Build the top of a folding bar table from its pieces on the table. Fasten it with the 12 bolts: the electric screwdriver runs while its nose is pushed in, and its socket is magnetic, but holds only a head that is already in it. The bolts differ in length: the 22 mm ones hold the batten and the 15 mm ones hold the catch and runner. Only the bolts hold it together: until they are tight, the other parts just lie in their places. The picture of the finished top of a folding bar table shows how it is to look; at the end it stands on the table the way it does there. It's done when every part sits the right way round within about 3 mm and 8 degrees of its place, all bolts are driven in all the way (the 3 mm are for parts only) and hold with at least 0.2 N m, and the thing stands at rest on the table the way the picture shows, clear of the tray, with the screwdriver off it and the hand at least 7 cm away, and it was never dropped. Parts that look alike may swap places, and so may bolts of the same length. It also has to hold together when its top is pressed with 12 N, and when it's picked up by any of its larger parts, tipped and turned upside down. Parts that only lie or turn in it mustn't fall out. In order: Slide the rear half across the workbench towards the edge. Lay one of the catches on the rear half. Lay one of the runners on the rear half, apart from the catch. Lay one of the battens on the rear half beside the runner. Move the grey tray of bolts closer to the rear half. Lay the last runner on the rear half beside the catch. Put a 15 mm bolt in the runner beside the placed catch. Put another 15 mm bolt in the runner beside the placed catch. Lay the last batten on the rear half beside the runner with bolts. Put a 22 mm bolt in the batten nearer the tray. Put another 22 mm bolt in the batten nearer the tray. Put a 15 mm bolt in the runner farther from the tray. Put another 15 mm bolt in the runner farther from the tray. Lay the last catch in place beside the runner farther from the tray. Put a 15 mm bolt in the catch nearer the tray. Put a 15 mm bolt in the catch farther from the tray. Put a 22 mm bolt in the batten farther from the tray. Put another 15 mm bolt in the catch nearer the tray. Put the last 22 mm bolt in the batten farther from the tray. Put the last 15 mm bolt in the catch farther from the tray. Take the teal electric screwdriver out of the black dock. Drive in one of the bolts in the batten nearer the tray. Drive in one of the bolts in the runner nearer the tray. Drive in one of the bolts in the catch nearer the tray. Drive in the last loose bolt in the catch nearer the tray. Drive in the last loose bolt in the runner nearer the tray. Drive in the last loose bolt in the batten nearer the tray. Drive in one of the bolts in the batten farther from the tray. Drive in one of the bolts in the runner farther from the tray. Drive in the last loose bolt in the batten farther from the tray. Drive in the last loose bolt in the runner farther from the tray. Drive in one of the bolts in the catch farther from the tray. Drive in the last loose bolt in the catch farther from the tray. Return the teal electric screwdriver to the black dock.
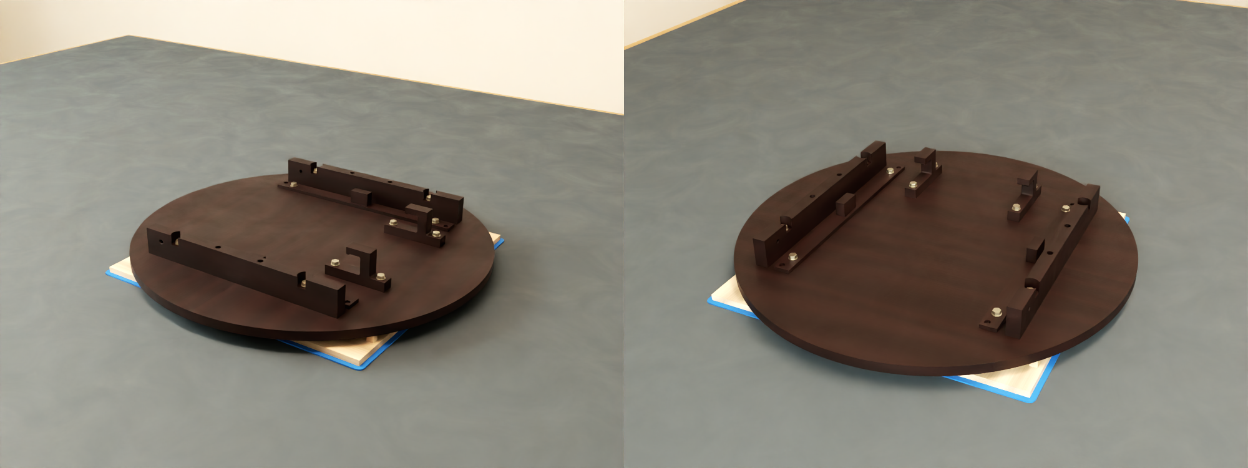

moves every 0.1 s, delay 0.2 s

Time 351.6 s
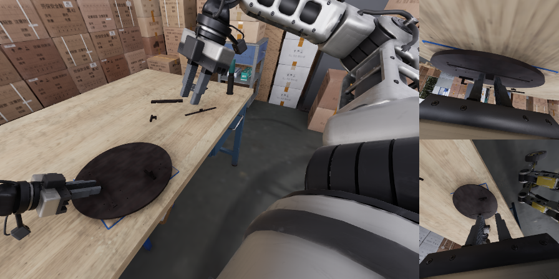C540 R488545341463592487568517428027e576517332 L416605324550563560423500564024e394534229 E454540

L491480496497501507513
L484483491496503510500
L477488487494504514500e502475497
L472493485493504516500e502480496
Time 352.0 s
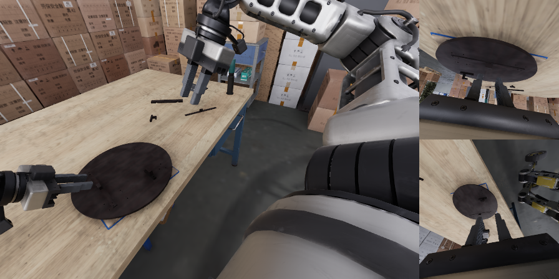C540 R488545341463592487567517428027e576517332 L412597322545569556425494566037e394523228 E454540

L470496484493505516500e501486496
L469500483492505516500e500491496
L468502483491505516500e500494497
R500500500 L469502483491506516500e500497498
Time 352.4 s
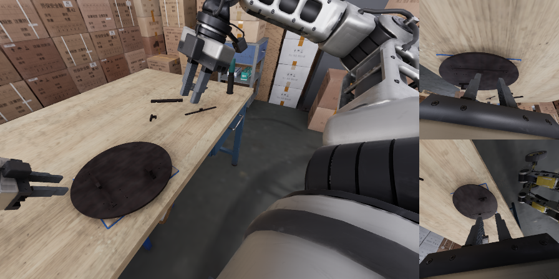C540 R488544341463592487568517428027e576516332 L399595315530584546433484572037e395516226 E454540

L469501483491506515500e499498498
L470502483491506515500e499500499
L470502483490506515500e499503500
L469503483490506514500e499506500
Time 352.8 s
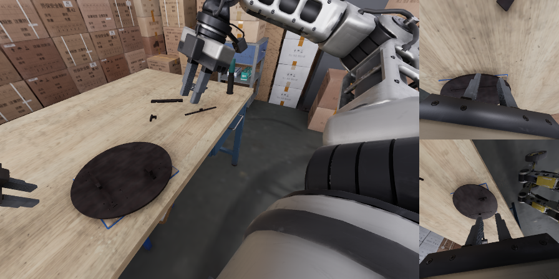C540 R488544341463592487567518428027e576516332 L385596308512594532444480580037e394516226 E454540

L468503483490507514500e499507501
L468504482489507514500e499509502
L468504482488506513500e500510504
L468505483488506513500
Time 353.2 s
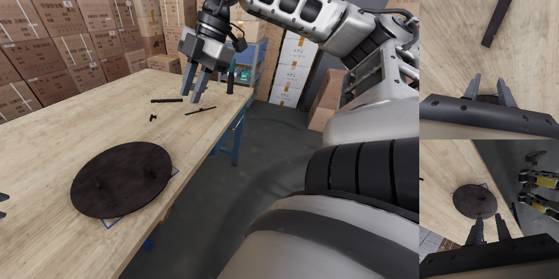C540 R489544341463592487568517428027e576516332 L371596300494598517456482588037e394518226 E454540

L469507484488507512500e502512507
L471509484487507512500
L474512485488506511500e502516508
L480512488490505509500
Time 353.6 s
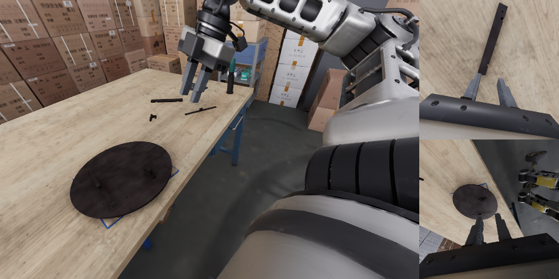C540 R489543341463592487568517428027e575516332 L358599293477597500468492594037e395523229 E454540

L486513490493503506500
L492511495496502504500
L496508498
L499505499
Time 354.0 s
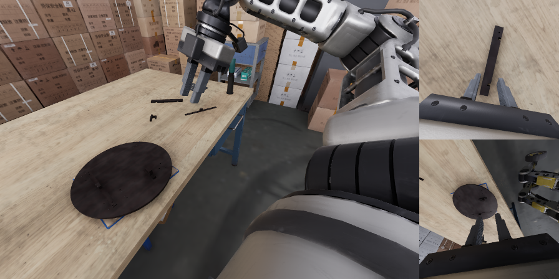C540 R488544341463592487568517428027e576516332 L351605289467594491473500596037e396528231 E454540

hold
hold
hold
hold
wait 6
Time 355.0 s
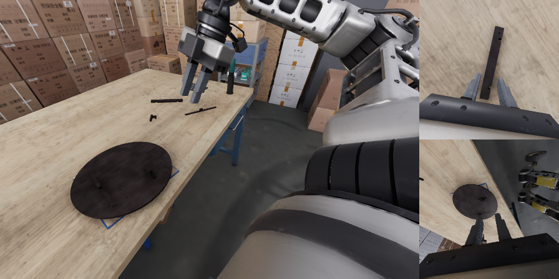C540 R489544341463592487568517428027e576516332 L351606289467594491473500596037e396529231 E454540

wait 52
L499501500
L499504500
L499508500
L500512499
L500513498
L500511499
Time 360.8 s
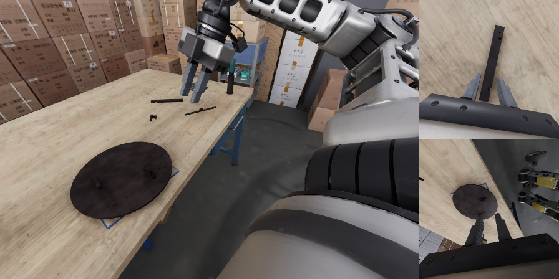C540 R489544341463592487568517428027e576516332 L351609289467594491473500596037e396531232 E454540

L500508500
L500506501
L500504501
hold
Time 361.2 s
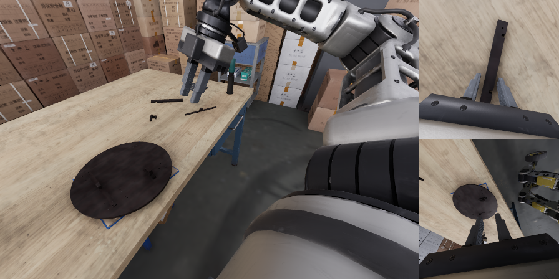C540 R489544341463592487568517428027e576516332 L350613288467594491473500596037e396534233 E454540

hold
L500500500500500500491
hold
hold
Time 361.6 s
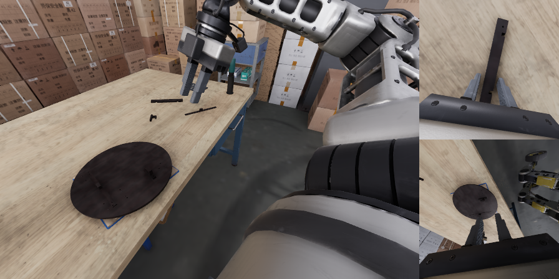C540 R489544341463592487568517428027e576516332 L351613289467594491473500596035e397534233 E454540

L500500500500500500491
hold
L500500500500500500491
hold
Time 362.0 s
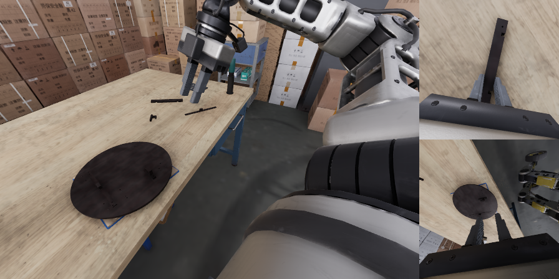C540 R489544341463592487568517428027e576516332 L351613289467594491473500596023e397534233 E454540

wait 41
R499499499500499500500 L500498500
R497498497500498501500 L500494500
R491497494501496502500 L501487500501502499500
R483498490501492503500 L502480500502504497500
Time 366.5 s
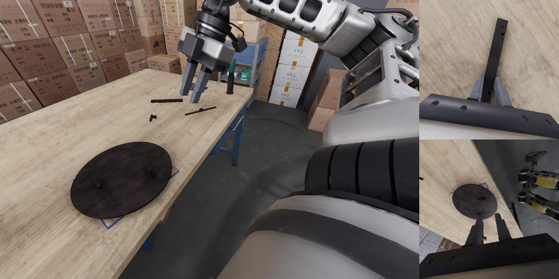C540 R488543340463592487568518429027e575516332 L351612289467594491473500596023e396533233 E454540

R476501485502488505500 L503475499503508495500
R471504481503485507497 L506473500504511493500
R469507480503484508507e484490505 L510472500506513493500
R468509481503484508500 L514473499507514493500
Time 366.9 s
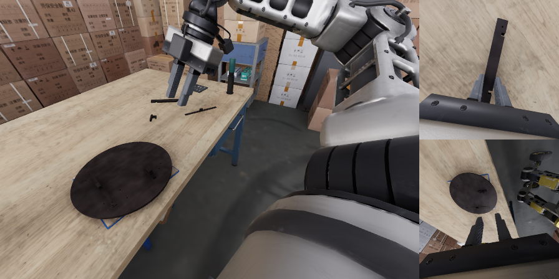C540 R478544334459590483578525442026e570513334 L352602289473596499484497599023e393526226 E454540

R468509482504484508500 L518476499507514492500
R469509482504484509500 L522479498507514493500
R469509483504484509500 L526482498507514494500
R469509483504485509500 L529483499508514494500
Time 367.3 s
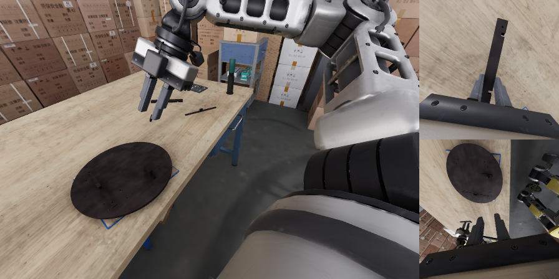C540 R464548326453585477585537464024e562510337 L360592288484598513505487599023e389520213 E454540

R468509483505485510500 L530486499508514494500
R468510482505485510500 L531490497508515494500
R468510481505485510500e474499504 L533493497509515495500
R469511481505486510500 L533495496510514496500
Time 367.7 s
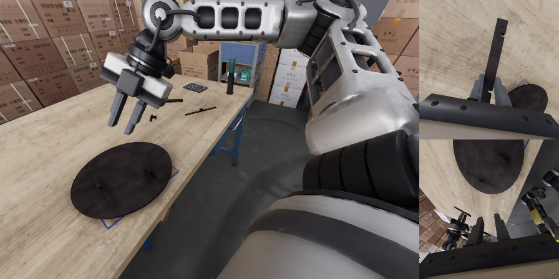C540 R450552319448581472585551487024e551510340 L373586287497596527524474594023e386518202 E454540

R470513482506486510500 L533496496510513496500
R470514483506486511500 L532496496510513496500
R470514482506487511500 L532496496510514497500
R470514481506487511500 L533496496511514497500
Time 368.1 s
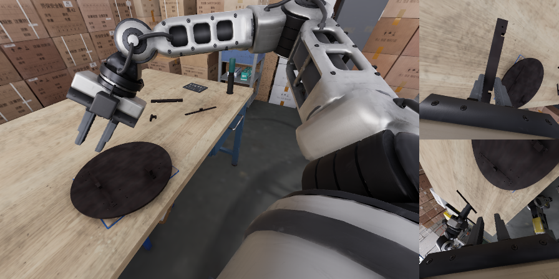C540 R437557311443575467577563510024e539511342 L387583285509591541541459582023e385520192 E454540

R472516482506487511500 L534496496511513497500
R474519484505488510500 L533495496511513498500
R478519486505491508500 L533494496512512498500
R481517488503494506500 L532494497512512498500e501505485
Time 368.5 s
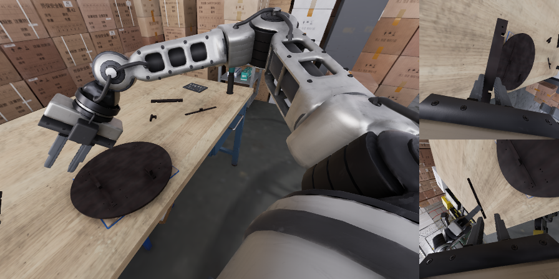C540 R424564303439569461563572530024e527517343 L402581283521583552554446564023e385524184 E454540

R486513491502497503500 L529495497511511499500
R492509495 L524498498510509499500
R497505498 L518501497508506499500
R499502500 L511501498505504500500
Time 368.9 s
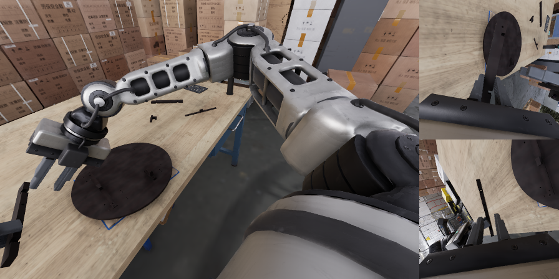C540 R418572299438567460557574536024e520520342 L414581282532573561562435545023e385528178 E454540

L506500499
hold
hold
hold
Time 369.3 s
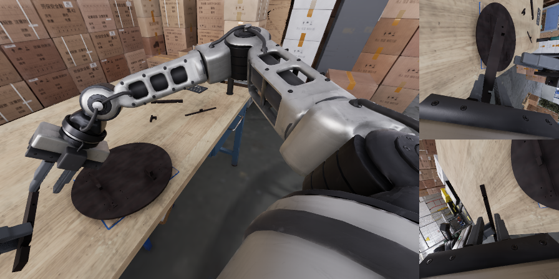C540 R418572299437567460557574536024e520521342 L417581281534570563563434540023e386529177 E454540

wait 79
R498501500
R496504499
R492508495
R488511493
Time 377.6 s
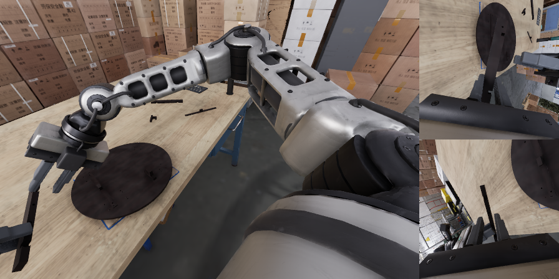C540 R417573299437567460557574536024e519521342 L417581281534570563563434540023e386529177 E454540

R487511493501500500500
R489510493
R491509494
R492508495
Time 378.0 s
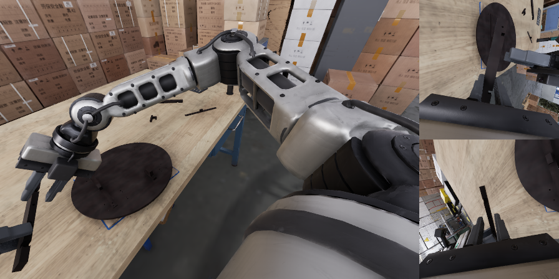C540 R412577296438568461557574536024e512522340 L417581281534570563563434540023e386529177 E454540

R494507496
R495506497
R496505497
R497503498
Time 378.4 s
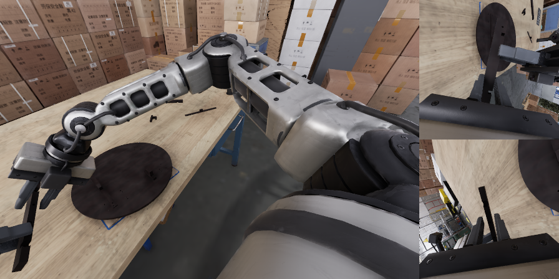C540 R409580294438568461557574536024e509524339 L417581281534570563563434540023e386529177 E454540

R498501499
hold
R500500500
R500500500500500500491
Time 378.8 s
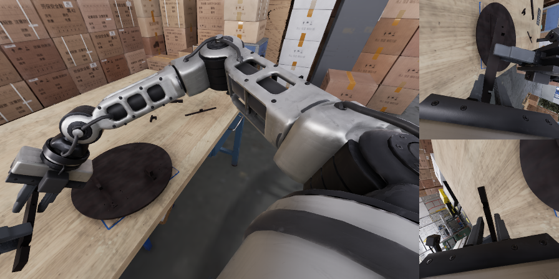C540 R408581293437568461557574536024e508524339 L417581281534570563563434540023e386529177 E454540

hold
R500500500500500500493
hold
R500500500500500500496
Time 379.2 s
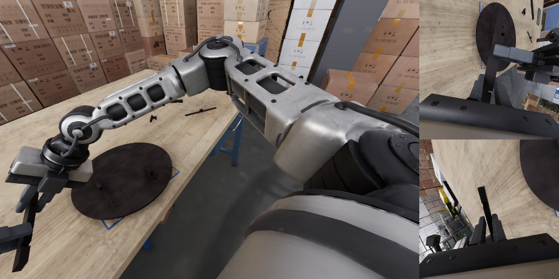C540 R408581293438568461557574536010e508524339 L417581281534570563563434540023e386529177 E454540

hold
R500500500500500500496
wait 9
L500501500500500500515
L500501500500500500511
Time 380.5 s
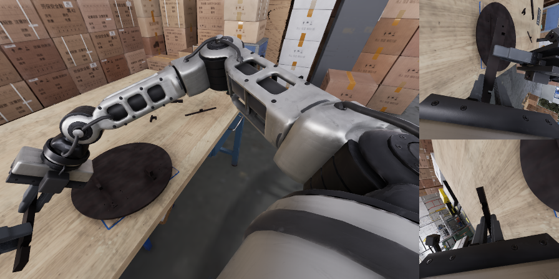C540 R408581293437567461556574537009e508524339 L417581281534570563563433540023e386529177 E454540

L500500500
hold
hold
hold
hold
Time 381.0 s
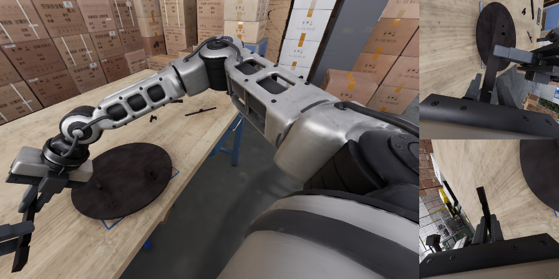C540 R408581293437568461557574537009e508524339 L417581281534570563563433540034e386529177 E454540

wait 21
L500499499
L499497497
L497494493
L495490489
L493486487
L492483485
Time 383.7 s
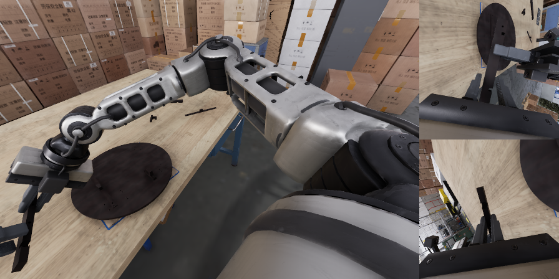C540 R408581293437568461557574537009e508524339 L416578278534570563563433540034e387529173 E454540

L492481482
L490479481
L488475479
L486470475
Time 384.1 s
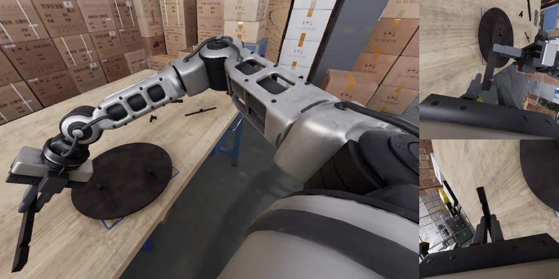C540 R408581293437567461557574537009e508524339 L412570271534570563563433540034e389528164 E454540

L485465472
L485461471
L488457475
L492453483
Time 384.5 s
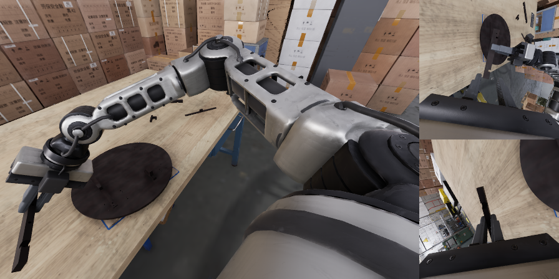C540 R408581293437567461557574537009e508524339 L406555259534570563563433540034e395528154 E454540

L497451495
L502453507
L507459516e491480522
L511468522
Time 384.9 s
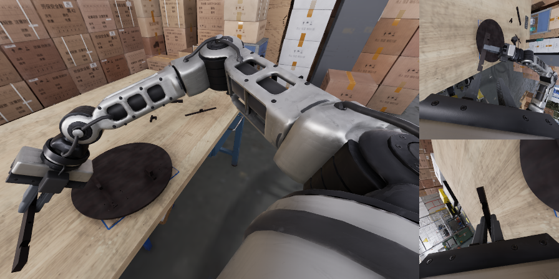C540 R408581293437568461557574537009e508524339 L404535256534570563563434540034e394524155 E454540

L512476523
L510483521
L507489517
L505495511
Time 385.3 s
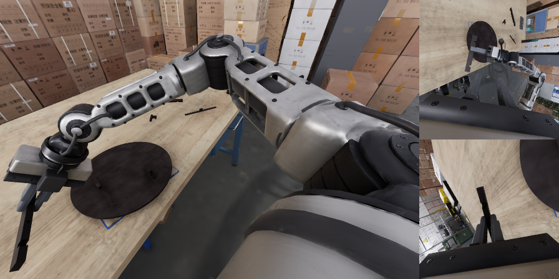C540 R408580293437568461557574537009e508524339 L409523265534570562563434540034e391515165 E454540

L503499506
hold
hold
hold
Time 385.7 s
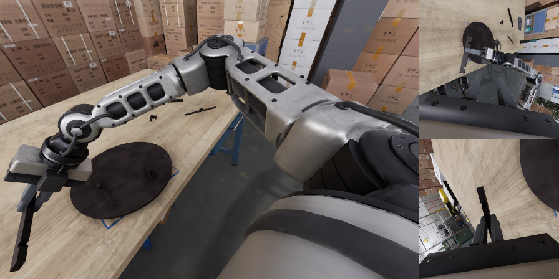C540 R408580293437568461557574537009e508524339 L410521268534570563563434540034e390513168 E454540

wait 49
R500499500
R500497500
R500493501
R500486504502500498500
R500481507505499496500
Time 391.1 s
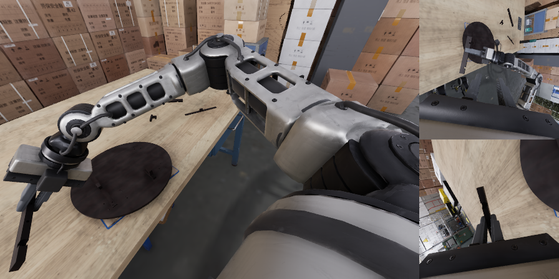C540 R408580293438568461557574537009e508523339 L410521268534570563563433540034e390513168 E454540

R499482514508497492500
R498487521510496490500
R497495528511495489500
R497504532512495488500
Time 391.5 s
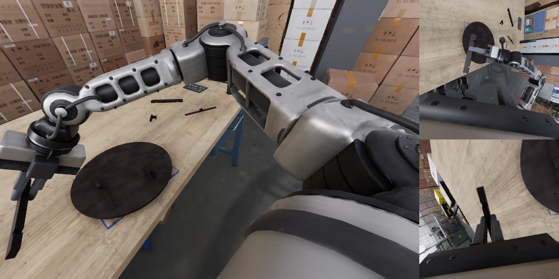C540 R408572298445576465561565544009e506517337 L410521268534570563563433540034e390513168 E454540

R497511533512495487500
R498515531512495487500
R499520529511494487500
R499525527511494487500
